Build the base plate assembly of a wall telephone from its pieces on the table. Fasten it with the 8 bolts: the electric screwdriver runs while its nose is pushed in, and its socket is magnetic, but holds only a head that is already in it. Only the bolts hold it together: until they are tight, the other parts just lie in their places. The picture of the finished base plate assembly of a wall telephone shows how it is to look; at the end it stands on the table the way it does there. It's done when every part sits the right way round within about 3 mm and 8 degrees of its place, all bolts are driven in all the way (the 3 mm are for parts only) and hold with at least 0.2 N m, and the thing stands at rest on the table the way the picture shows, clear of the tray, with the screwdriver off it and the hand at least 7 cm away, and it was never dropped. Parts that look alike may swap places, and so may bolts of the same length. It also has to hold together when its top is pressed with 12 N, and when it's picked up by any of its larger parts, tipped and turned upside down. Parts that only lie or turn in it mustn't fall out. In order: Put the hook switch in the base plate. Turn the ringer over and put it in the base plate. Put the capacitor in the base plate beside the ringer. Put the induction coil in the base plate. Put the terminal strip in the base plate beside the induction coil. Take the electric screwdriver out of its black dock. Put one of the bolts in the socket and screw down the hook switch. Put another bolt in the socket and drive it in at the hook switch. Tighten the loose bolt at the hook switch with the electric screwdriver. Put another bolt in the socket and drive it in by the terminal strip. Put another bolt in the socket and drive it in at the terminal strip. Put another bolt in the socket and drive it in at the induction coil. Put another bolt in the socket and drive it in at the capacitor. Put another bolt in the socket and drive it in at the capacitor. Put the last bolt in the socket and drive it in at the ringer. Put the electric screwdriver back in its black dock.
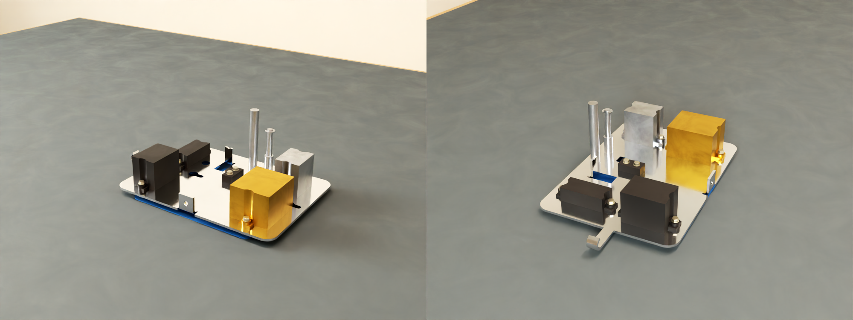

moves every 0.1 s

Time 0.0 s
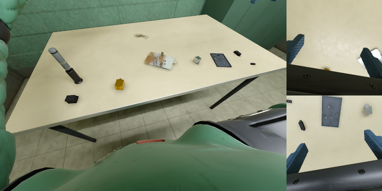C557 R632531393500600501403501474110e681528288 L432534427500600499596500526110e367531330 E485556

R500498498 L499499498
hold
R499498498
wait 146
R500499498
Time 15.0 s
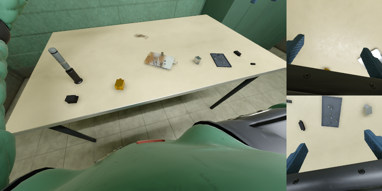C557 R631531393500600501403501474110e681527288 L432534427500600499596500526110e367531330 E485556

hold
Le504497503
R499498498
hold
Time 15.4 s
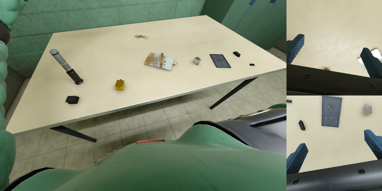C557 R632533393500600501403501474110e682530288 L431536427500600499596500527110e367532330 E485556

hold
Le504496504
L500498499
hold
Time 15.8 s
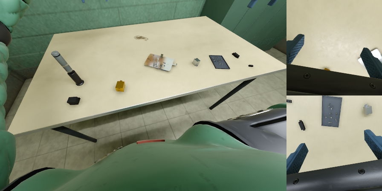C557 R632536393500600501403501474110e682533289 L432538427500600499596500527110e366533330 E485556

Re500497503 Le503498503
hold
Le502495503
hold
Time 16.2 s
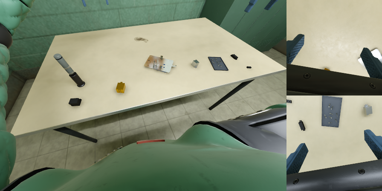C557 R632540393500600501403501474110e682539290 L432543427500600499596500526110e365535330 E485556

Re500495503 Le503495503
R499500498
Le502493503
hold
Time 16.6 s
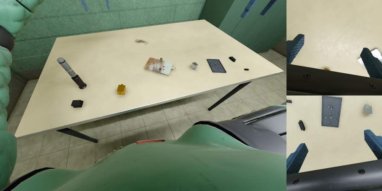C557 R631545393500600501403500474110e682545291 L432548427500600499596500526110e364538329 E485556

Le502493503
hold
Le503493503
hold
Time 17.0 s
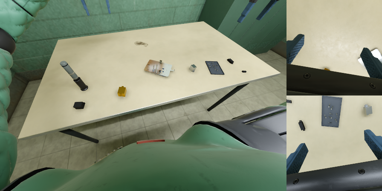C557 R631550393500600501403500474110e682550291 L432552427500600499596500527110e363540329 E485556

R500497498 Le503492503
hold
Le503492503
hold
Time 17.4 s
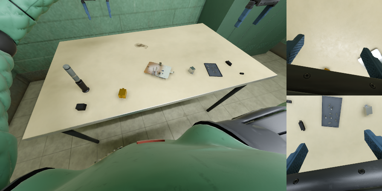C557 R632555393500600501403500474110e682555290 L432557427500600499596500527110e362543328 E485556

Le503492502
hold
Re498486498 Le504492502
hold
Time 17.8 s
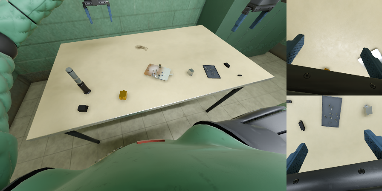C557 R632560393500600501403500474110e682560290 L432563426500600499596500526110e361545327 E485556

Re497485497 Le504491502
Re496488497
Re496485497
Re496487497
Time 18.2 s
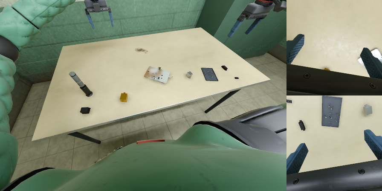C557 R632566393500600501403501474110e681565289 L432568426500600499596500527110e360546326 E485556

Re496486497
Re496485497
Re497486498 Le507500503
hold
